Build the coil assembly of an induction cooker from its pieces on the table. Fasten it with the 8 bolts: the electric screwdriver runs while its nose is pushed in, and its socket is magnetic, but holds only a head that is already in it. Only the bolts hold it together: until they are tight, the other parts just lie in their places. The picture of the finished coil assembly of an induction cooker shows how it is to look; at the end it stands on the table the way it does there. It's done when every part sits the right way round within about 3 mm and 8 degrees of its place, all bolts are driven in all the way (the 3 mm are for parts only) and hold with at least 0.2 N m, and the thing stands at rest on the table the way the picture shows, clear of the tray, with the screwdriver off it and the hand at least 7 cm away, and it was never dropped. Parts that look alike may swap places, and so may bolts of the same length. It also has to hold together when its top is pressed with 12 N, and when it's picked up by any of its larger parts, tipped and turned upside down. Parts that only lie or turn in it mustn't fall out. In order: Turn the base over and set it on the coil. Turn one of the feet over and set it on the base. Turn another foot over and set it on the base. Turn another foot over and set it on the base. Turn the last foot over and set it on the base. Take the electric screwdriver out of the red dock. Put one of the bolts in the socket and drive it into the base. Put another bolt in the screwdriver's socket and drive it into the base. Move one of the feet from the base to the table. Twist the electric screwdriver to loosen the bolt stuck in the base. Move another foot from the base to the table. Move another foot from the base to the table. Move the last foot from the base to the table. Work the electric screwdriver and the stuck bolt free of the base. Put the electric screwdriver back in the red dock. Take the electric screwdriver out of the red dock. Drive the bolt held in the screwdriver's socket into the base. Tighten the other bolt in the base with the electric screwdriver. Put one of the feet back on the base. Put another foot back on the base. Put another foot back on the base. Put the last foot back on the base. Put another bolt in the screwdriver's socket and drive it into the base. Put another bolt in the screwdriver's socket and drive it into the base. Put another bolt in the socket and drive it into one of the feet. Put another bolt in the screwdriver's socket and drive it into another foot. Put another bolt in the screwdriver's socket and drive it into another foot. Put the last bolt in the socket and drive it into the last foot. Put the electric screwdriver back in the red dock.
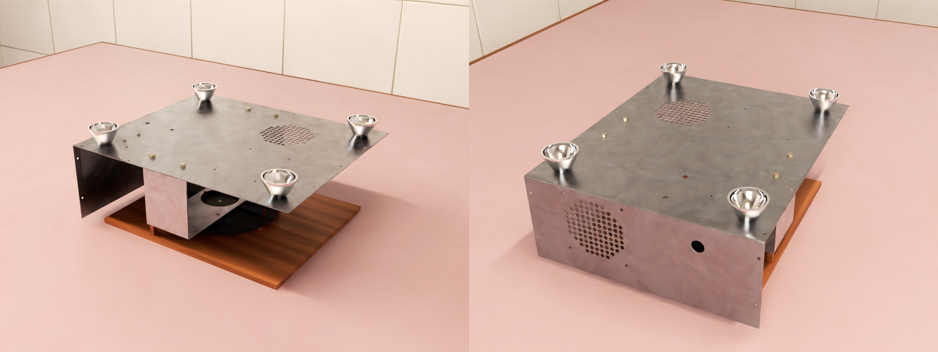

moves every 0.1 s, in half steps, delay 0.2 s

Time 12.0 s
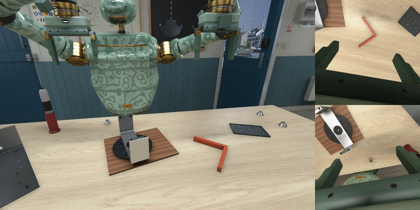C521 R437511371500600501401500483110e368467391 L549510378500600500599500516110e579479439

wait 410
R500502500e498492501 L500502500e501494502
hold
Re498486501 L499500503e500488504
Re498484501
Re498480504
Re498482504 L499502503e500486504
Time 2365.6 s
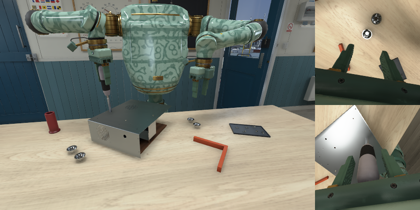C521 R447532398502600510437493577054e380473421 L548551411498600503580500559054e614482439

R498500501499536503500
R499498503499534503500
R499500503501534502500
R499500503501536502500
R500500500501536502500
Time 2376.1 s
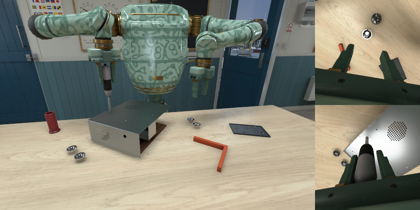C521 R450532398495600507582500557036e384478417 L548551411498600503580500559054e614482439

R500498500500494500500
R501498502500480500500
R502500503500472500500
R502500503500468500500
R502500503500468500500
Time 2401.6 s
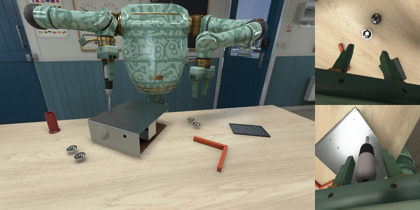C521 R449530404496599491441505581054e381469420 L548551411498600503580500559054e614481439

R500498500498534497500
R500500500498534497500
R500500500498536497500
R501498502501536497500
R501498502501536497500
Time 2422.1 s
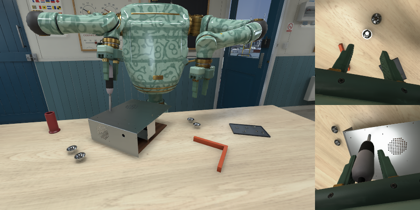C521 R451531406492598482541520589041e383474418 L548551411498600503580500559054e614481439

hold
hold
hold
hold
hold
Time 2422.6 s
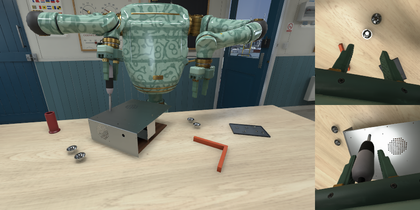C521 R451531406492598482541520589041e383474418 L548551411498600503580500559054e614481439

hold
hold
hold
hold
hold
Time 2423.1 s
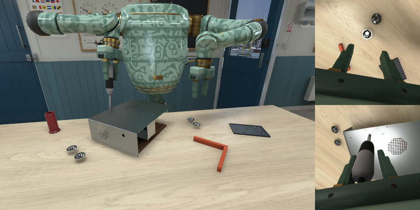C521 R451531406492598482541520589041e383474418 L548551411498600503580500559054e614481439

hold
hold
hold
hold
hold
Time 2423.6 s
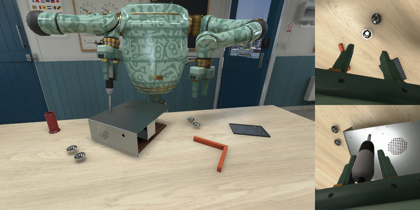C521 R451531406492598482541520589041e383474418 L548551411498600503580500559054e614481439

hold
hold
hold
hold
hold
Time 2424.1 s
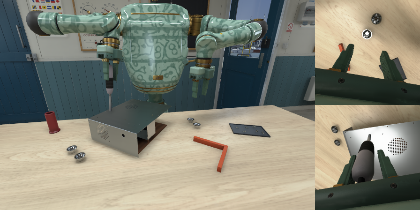C521 R451531406492598482541520589041e383474418 L548551411498600503580500559054e614481439

hold
hold
hold
hold
hold
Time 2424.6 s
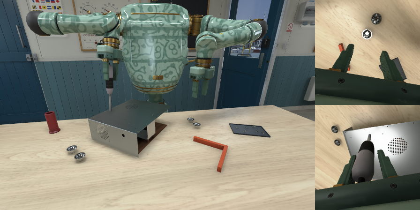C521 R451531406492598482541520589041e383474418 L548551411498600503580500559054e614481439

hold
hold
hold
hold
hold
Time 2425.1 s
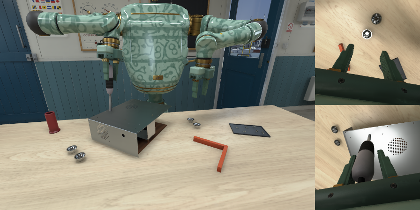C521 R451531406492598482541520589041e383474418 L548551411498600503580500559054e614481439

hold
hold
hold
hold
hold
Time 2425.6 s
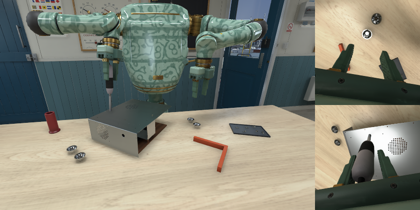C521 R451531406492598482541520589041e383474418 L548551411498600503580500559054e614481439

hold
hold
hold
hold
hold
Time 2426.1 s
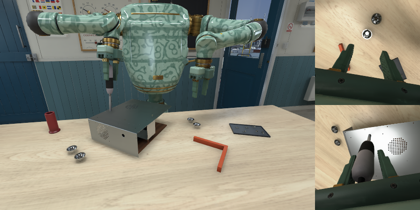C521 R451531406492598482541520589041e383474418 L548551411498600503580500559054e614481439

hold
hold
hold
hold
hold
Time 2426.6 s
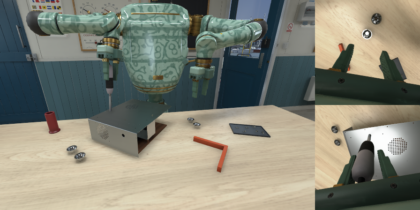C521 R451531406492598482541520589041e383474418 L548551411498600503580500559054e614481439

hold
hold
hold
hold
hold
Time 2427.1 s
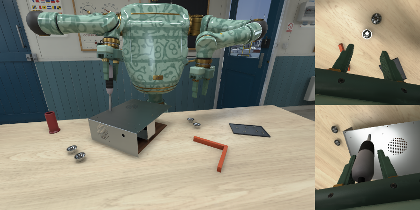C521 R451531406492598482541520589041e383474418 L548551411498600503580500559054e614481439

hold
hold
hold
hold
hold
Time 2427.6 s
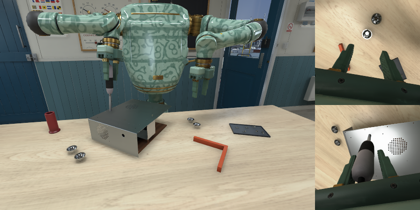C521 R451531406492598482541520589041e383474418 L548551411498600503580500559054e614481439

hold
hold
hold
hold
hold
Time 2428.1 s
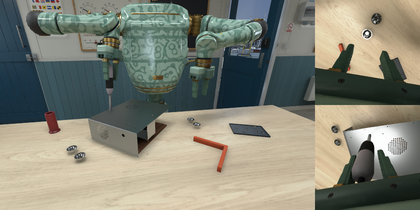C521 R451531406492598482541520589041e383474418 L548551411498600503580500559054e614481439

hold
hold
hold
hold
hold
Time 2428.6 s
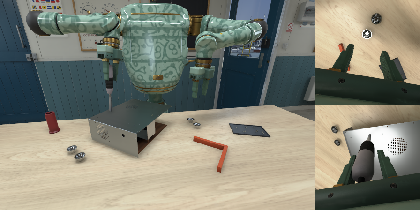C521 R451531406492598482541520589041e383474418 L548551411498600503580500559054e614481439

hold
hold
hold
hold
hold
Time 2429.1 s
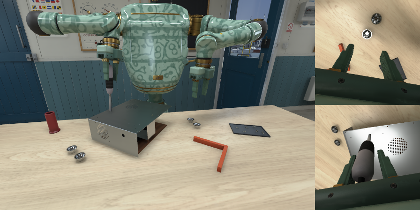C521 R451531406492598482541520589041e383474418 L548551411498600503580500559054e614481439

hold
hold
hold
hold
hold
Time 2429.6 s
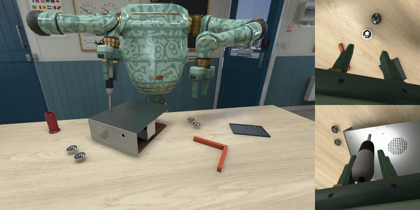C521 R451531406492598482541520589041e383474418 L548551411498600503580500559054e614481439

hold
hold
hold
hold
hold
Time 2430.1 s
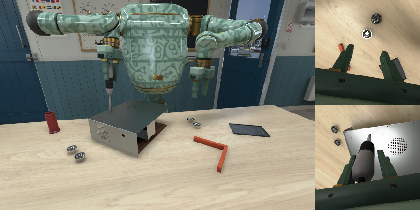C521 R451531406492598482541520589041e383474418 L548551411498600503580500559054e614481439

hold
hold
hold
hold
hold
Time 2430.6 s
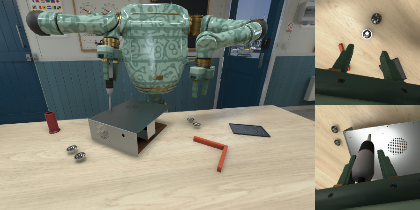C521 R451531406492598482541520589041e383474418 L548551411498600503580500559054e614481439

hold
hold
hold
hold
hold
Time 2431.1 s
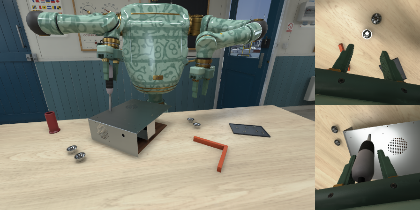C521 R451531406492598482541520589041e383474418 L548551411498600503580500559054e614481439

hold
hold
hold
hold
hold
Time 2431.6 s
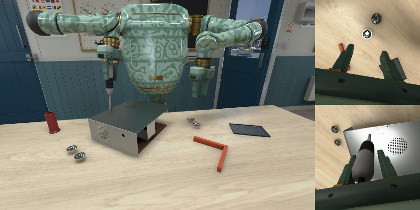C521 R451531406492598482541520589041e383474418 L548551411498600503580500559054e614481439

hold
hold
hold
hold
hold
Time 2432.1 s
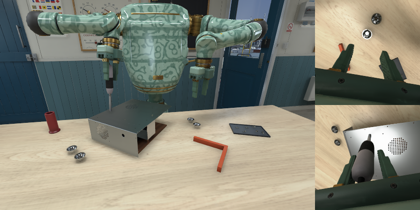C521 R451531406492598482541520589041e383474418 L548551411498600503580500559054e614481439

hold
hold
hold
hold
hold
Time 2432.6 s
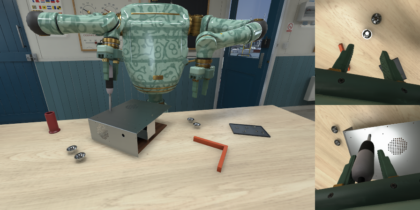C521 R451531406492598482541520589041e383474418 L548551411498600503580500559054e614481439

hold
hold
hold
hold
hold
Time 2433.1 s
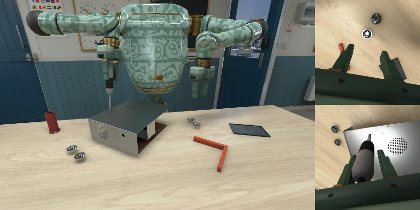C521 R451531406492598482541520589041e383474418 L548551411498600503580500559054e614481439

hold
hold
hold
hold
hold
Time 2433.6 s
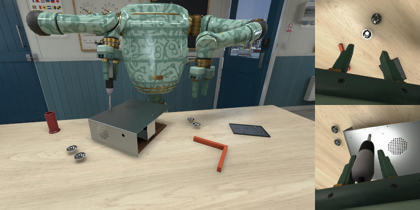C521 R451531406492598482541520589041e383474418 L548551411498600503580500559054e614481439

hold
hold
hold
hold
hold
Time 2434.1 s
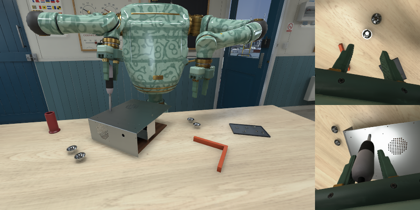C521 R451531406492598482541520589041e383474418 L548551411498600503580500559054e614481439

hold
hold
hold
hold
hold
